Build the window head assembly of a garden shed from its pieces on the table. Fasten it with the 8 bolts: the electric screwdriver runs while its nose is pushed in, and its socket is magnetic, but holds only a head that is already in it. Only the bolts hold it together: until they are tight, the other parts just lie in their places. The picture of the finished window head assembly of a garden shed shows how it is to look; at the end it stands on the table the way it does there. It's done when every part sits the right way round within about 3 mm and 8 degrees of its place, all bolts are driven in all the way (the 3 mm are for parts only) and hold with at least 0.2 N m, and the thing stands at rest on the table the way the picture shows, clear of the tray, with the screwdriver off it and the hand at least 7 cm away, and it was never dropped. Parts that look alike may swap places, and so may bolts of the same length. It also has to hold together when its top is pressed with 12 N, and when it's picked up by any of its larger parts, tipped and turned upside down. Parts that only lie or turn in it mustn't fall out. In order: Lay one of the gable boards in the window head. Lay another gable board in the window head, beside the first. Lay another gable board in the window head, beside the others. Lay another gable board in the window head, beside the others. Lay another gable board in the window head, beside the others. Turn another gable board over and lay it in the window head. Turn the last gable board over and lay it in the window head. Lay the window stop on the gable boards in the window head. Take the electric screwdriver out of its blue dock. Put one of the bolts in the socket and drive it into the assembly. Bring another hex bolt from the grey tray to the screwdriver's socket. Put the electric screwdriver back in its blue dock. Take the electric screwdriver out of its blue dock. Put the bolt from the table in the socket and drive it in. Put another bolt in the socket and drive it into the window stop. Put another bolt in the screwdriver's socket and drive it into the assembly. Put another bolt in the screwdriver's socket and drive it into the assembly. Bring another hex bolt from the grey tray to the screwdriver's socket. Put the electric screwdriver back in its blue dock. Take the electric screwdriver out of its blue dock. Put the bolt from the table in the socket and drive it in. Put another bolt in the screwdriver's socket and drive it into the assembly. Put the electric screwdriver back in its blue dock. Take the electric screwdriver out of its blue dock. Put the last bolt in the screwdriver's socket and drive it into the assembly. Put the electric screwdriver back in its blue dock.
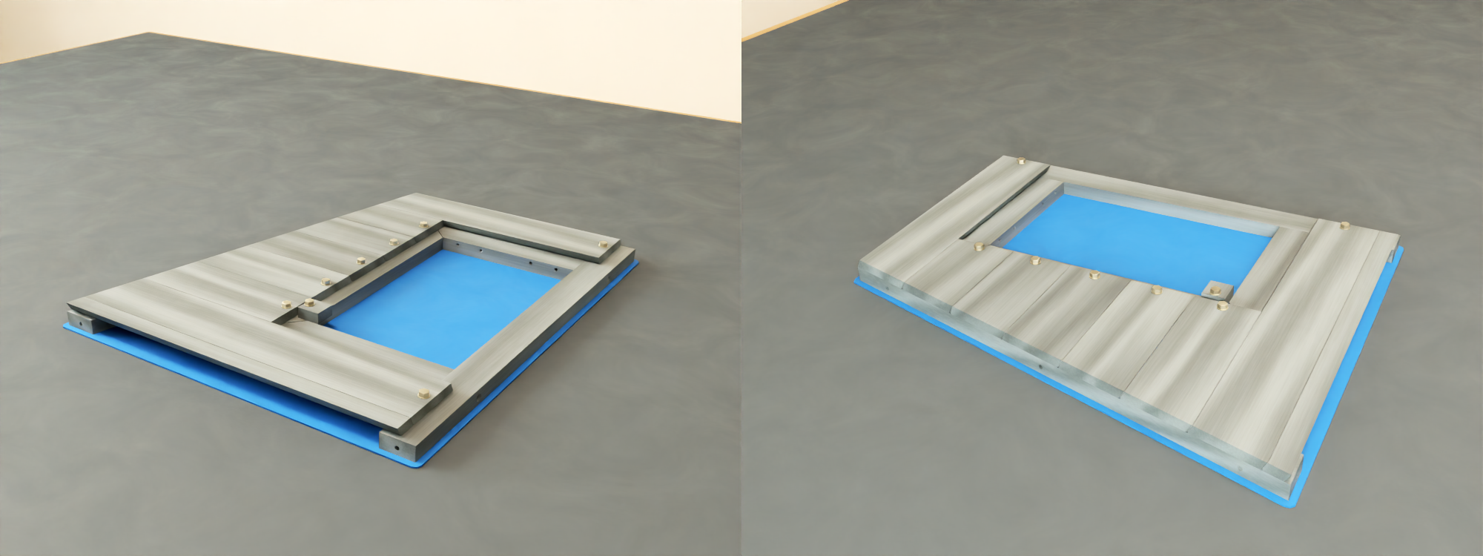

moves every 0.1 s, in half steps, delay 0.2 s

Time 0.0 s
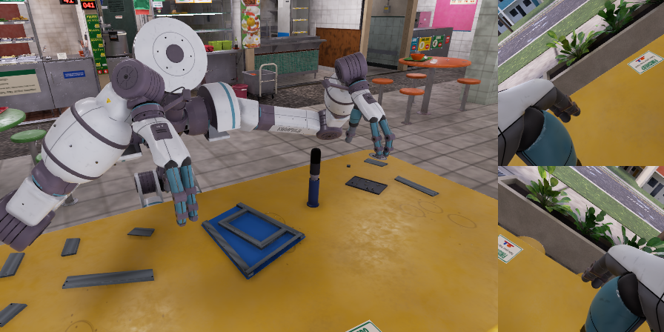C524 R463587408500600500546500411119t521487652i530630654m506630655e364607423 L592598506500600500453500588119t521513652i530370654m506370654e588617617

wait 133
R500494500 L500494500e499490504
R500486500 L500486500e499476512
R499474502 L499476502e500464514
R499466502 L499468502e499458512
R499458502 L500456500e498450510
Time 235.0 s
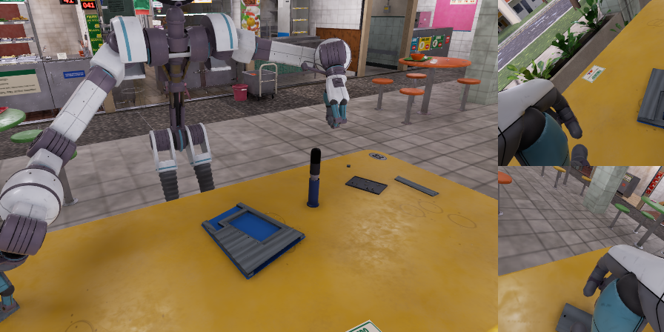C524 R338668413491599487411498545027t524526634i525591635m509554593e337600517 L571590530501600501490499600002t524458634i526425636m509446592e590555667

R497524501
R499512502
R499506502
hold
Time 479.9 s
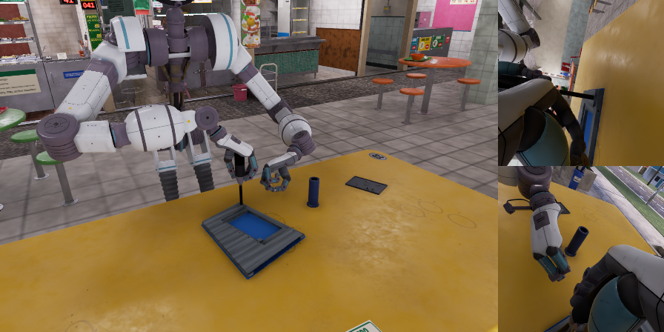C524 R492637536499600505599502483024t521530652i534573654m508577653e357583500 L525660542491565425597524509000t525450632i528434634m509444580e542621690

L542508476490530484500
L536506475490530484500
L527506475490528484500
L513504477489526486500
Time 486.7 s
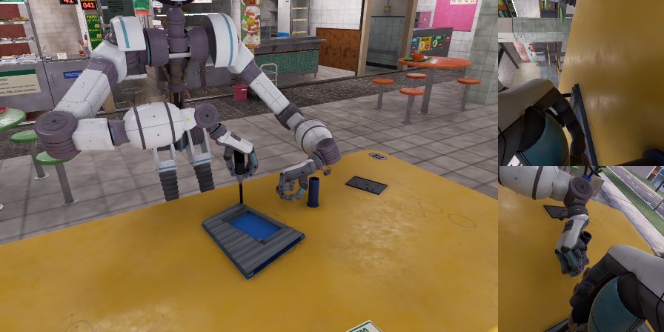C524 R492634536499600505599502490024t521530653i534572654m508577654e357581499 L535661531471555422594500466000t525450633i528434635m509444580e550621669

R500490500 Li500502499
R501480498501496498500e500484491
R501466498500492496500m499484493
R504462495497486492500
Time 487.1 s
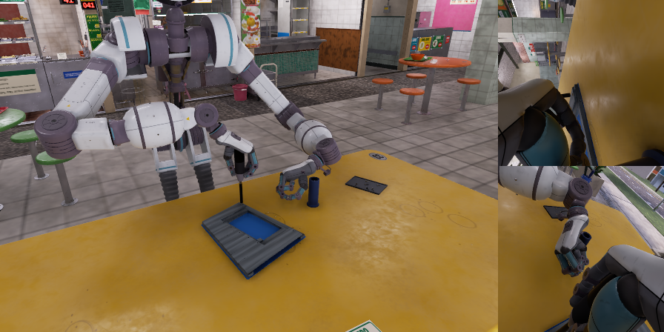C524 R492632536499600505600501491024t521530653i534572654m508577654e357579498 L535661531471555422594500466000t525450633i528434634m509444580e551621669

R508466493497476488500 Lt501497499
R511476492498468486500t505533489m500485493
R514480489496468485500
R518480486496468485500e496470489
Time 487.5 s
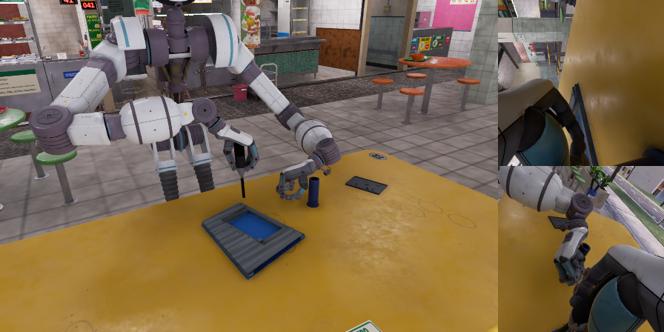C524 R493626535506600504600494504024t521530653i534572654m508577653e355574496 L535661531471555422594500466000t525450633i528434635m509444580e551621669

R521478483496466485500
R525476479498466486500
R525478479499466488500
R529476476498466490500
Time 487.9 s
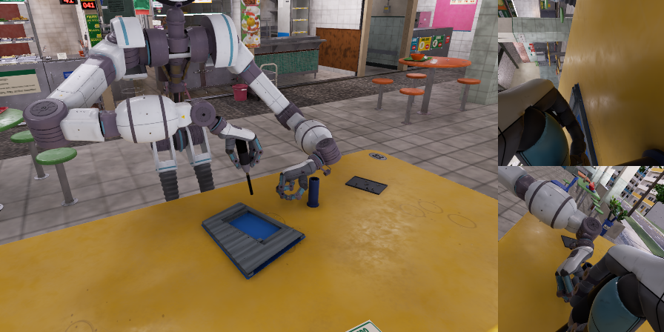C524 R499621531517598503593483532024t521530653i534572654m508577653e355568494 L535661531471555422594500466000t525450633i528434635m509444580e551621669

R534476474498466490500
R537478473499466493500
R538482471501464494500e554504494
R540480472503464495500
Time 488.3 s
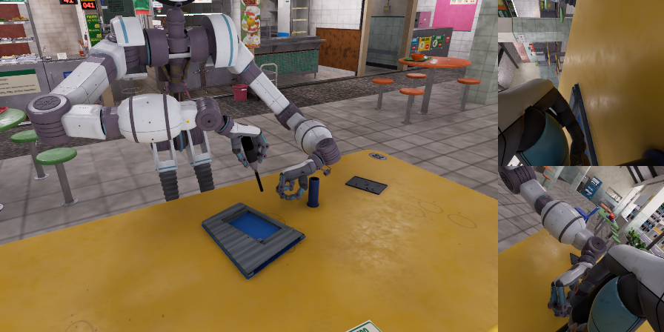C524 R505617527523597507582477553024t521530653i534572654m508577653e363567492 L535661531472555422594500466000t525450633i528434635m509444580e551621669

R541482473504464497500
R541484473504464500500
R542486471506466501500
R541490475508466502500
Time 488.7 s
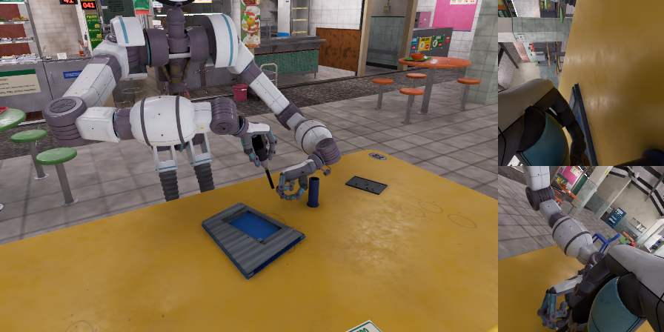C524 R514613521523596515564473572024t521530653i534572654m508577653e378570492 L535661531472555422594500466000t525450633i528434635m509444580e551621669

R539496479508466502500t503533490e595498509
R536506484508466502500
R533516491510466502500
R526526501507476503500
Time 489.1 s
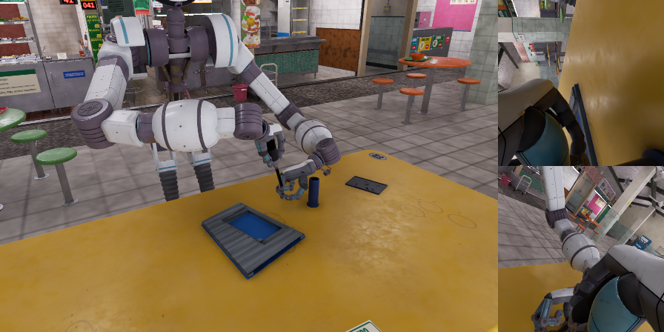C524 R522611516518594528543467584024t521530653i534572654m508577653e398571494 L535661531472555422594500466000t525450633i528434635m509444580e551621669

R516528508503488504500
R505522509e515502505
R499514506
R499504502
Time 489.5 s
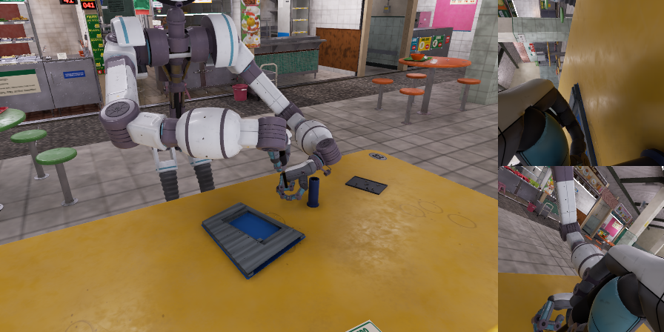C524 R527618517512593535530463588024t521530653i534572654m508577653e409573498 L535661531471555422594500466000t525450633i528434635m509444580e551621669

hold
hold
hold
hold
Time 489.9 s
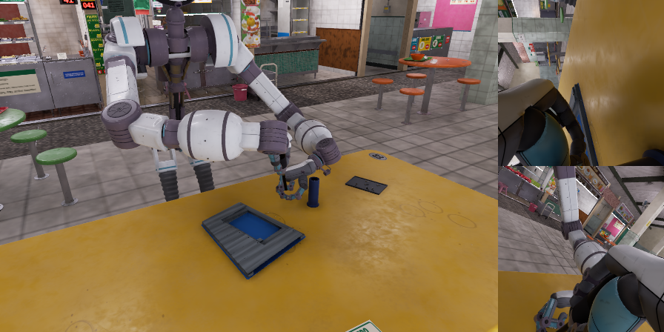C524 R527618517512593535531463588024t521530653i534572654m508577653e409573498 L535661531471555422594500466000t525450633i528434635m509444580e550621669

hold
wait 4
R500500500
R502506501
R504516502
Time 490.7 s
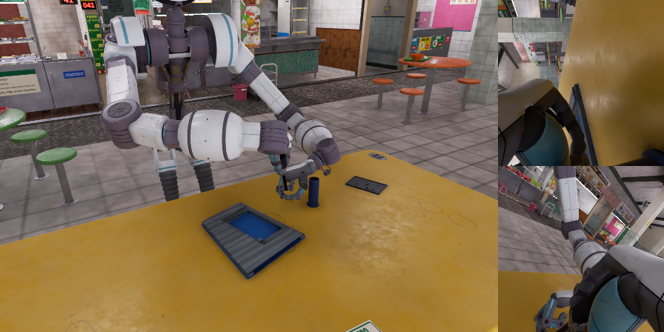C524 R527618517512593535531463588024t521530653i534572654m508577653e409574498 L535661531471555422594500466000t525450633i528434635m509444580e550621669

R506522507
R505526509
R505524509
R503520508
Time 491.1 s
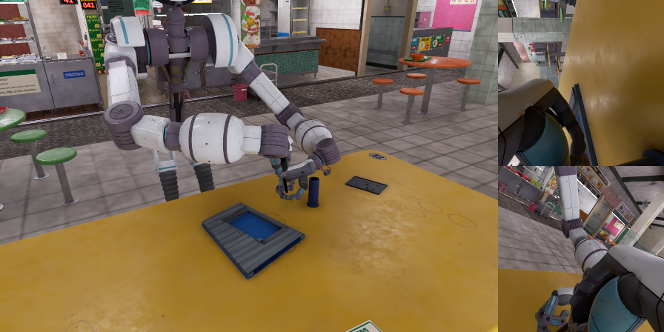C524 R528623519512593535531463588024t521530653i534572654m508577653e410576499 L535661531471555422594500466000t525450633i528434635m509444580e550621669

R502516505e502502501
R500512504
R497506505 L500498500
R497504505
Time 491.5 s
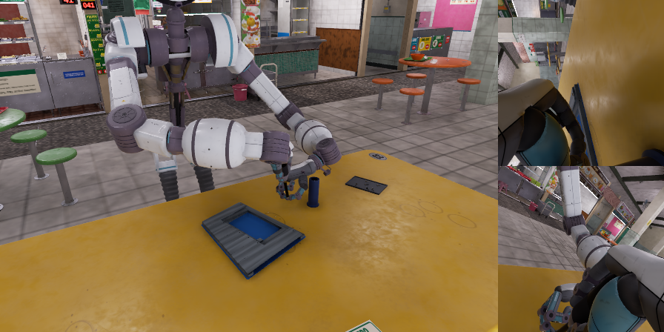C524 R529628520512593535531463588024t521530653i534572654m508577653e411578500 L535661531471555422594500466000t525450633i528434635m509444580e551621669

R498502499 Lt500497498
R502502496
R504502497
R504500500
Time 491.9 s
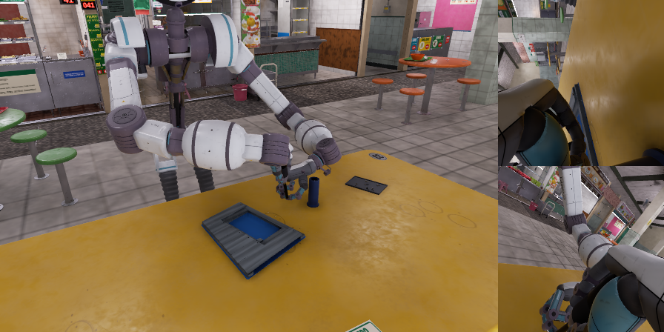C524 R528629520512593535531463588024t521530653i534572654m508577653e411578500 L535661531471555422594500466000t525450633i528434635m509444580e551621669

R504498500 L500500500
R504496502
R503496504
hold
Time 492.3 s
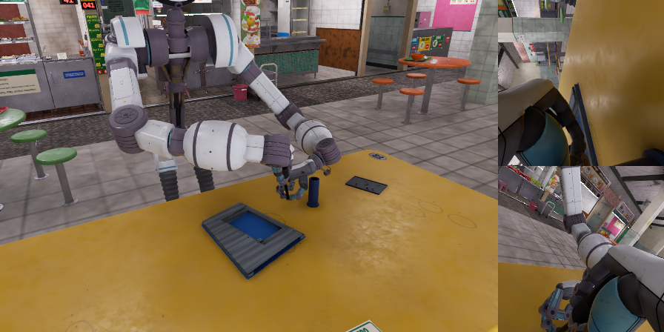C524 R529629520512593535531463588024t521530653i534572654m508577653e412578501 L535661531471555422594500466000t525450633i528434635m509444580e551621669

R499496502 L499498502
R498498504
R496498503
hold
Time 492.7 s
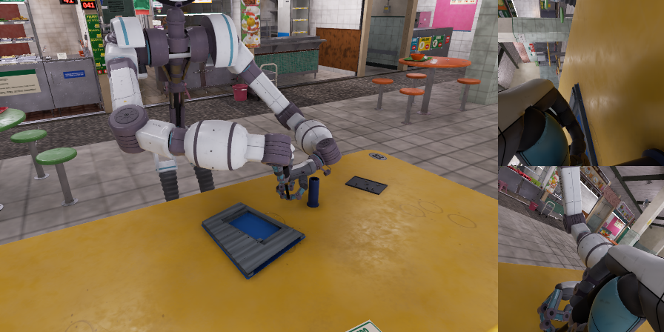C524 R529629521512593535531463588024t521530653i534572654m508577653e411578500 L535661531471555422594500466000t525450633i528434635m509444580e551621670

R496498498
R496498498
hold
R498498499i497486495
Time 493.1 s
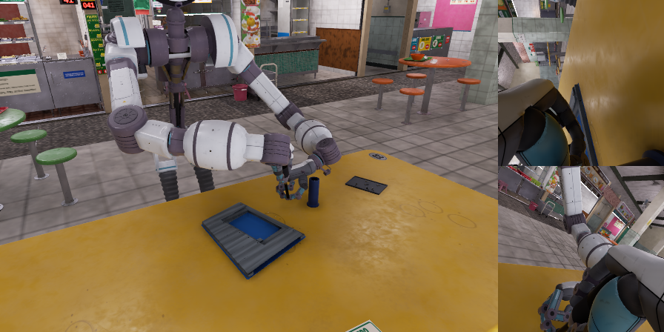C524 R529629521512593535531463588024t521530653i534572654m508577653e411579500 L535661531471555422594500466000t525450633i528434635m509444580e551621670

R499500497
R501500498
R503498499 L498502499
hold
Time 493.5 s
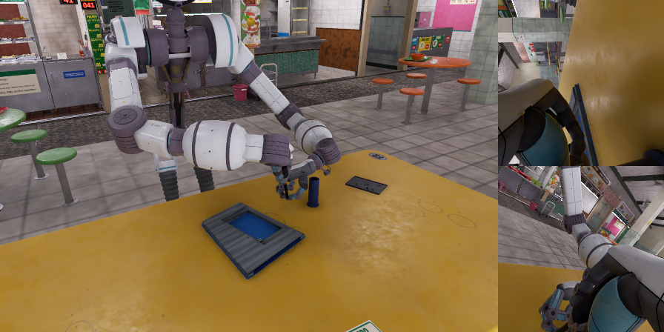C524 R529629520512593535531463588024t521530653i535572654m508577653e411579500 L535661531471555422594500466000t525450633i528434635m509444580e551621670

L500498500
R499496502
hold
R499498502
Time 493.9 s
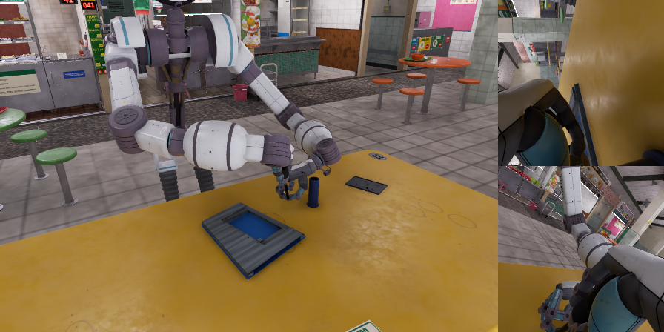C524 R529629520512593535531463588024t521530653i535572654m508577653e411579500 L535661531471555422594500466000t525450633i528434635m509444580e551621669

hold
R499498502
hold
R498498499
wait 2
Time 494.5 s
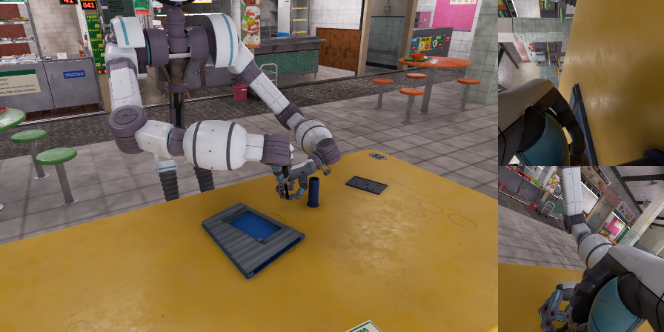C524 R529629521512593535531463588024t521530653i535572654m508577653e411579500 L535661531471555422594500466000t525450633i528434635m509444580e551621669

hold
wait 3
R501500503
R501500503501508503500
R502500501505522509500e474502494
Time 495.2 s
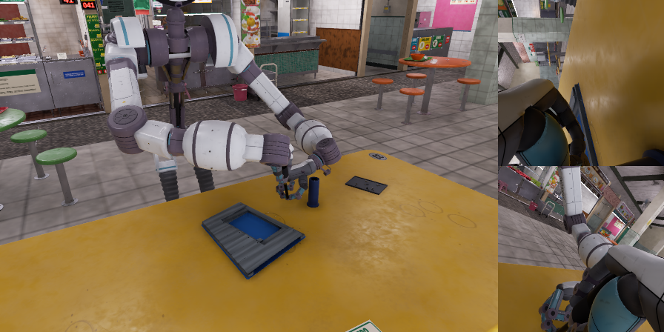C524 R529629521512593535531463588024t521530653i535572654m508577653e411579500 L535661531471555422594500466000t525450633i528434635m509444580e551621669

R501500498506532512500
R501498498506534512500
R500498500506534512500
R502498501506536512500e460500492
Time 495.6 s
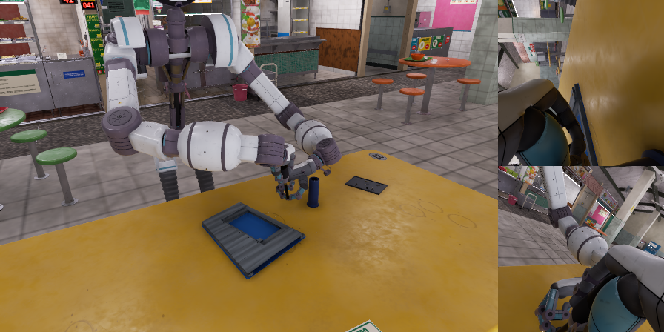C524 R529629521512593536553464576024t521530653i535572654m508577653e405580499 L535661531471555422594500466000t525450633i528434635m509444580e550621669

R502498501508536511500
R502498501508534511500e462494491
R500502500506534512500
R500498500506534512500
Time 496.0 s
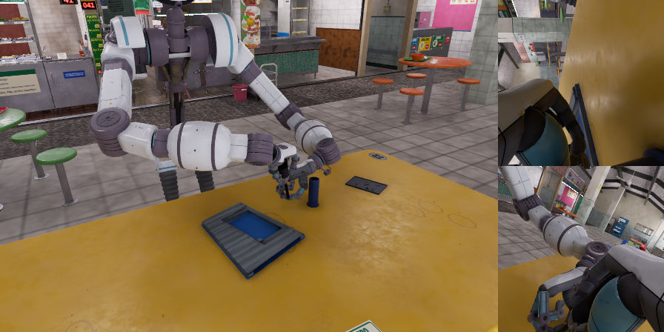C524 R530629521513592537572466560024t521530653i535572654m508577653e397579497 L535661531471555422594501466000t525450633i528434635m509444580e550621669

R498498499506534510500
R500500500506534510500e468482487 Lt500498499
R499500497506534512500
R499500497506534512500
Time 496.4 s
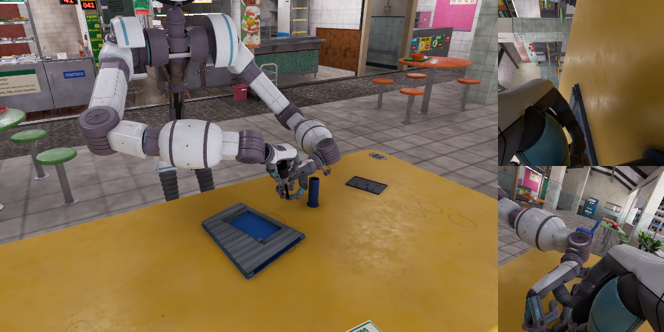C524 R530629521514591538588471538024t521530653i535572654m508577653e390576495 L535661531471555422594500466000t525450633i528434635m509444580e550621669

R501500498506534512500
R500500500506534512500e486452482
R500500500506534512500
R498500499505534513500
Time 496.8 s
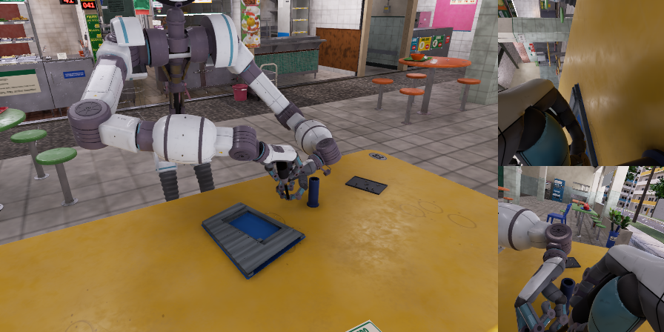C524 R530629520515591539597478512024t521530653i535572654m508577653e385568492 L535661531471555422594500466000t525450633i528434635m509444580e550621670

R500500500504530511500
R500500500503522508500
R499500502501506503500e504482497
R501500503498488495500
